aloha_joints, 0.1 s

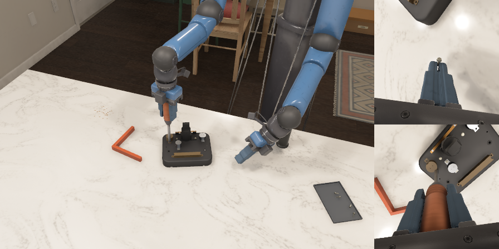R joints -20 26 67 0 -93 6, 561 -35 931, 0 1 -100, -25 97 1, 32. L joints 16 -12 84 39 -50 44, 442 210 815, 54 -34 -77, -80 7 -60, 2. Torso joints 816. Base. Camera 1082 658 1674, -49 -55 -68, -75 66 0
[0.288, -0.212, 1.473, 0.678, -0.875, 0.760, 0.02, -0.356, 0.461, 1.168, 0.005, -1.630, 0.099, 0.34, 0.816, 0.000, 0.000, 0.000]

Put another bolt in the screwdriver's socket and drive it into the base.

[0.148, -0.181, 1.409, 0.804, -0.746, 0.963, 0.00, -0.356, 0.457, 1.163, 0.003, -1.616, 0.100, 0.00, 0.816, 0.000, 0.000, 0.000]
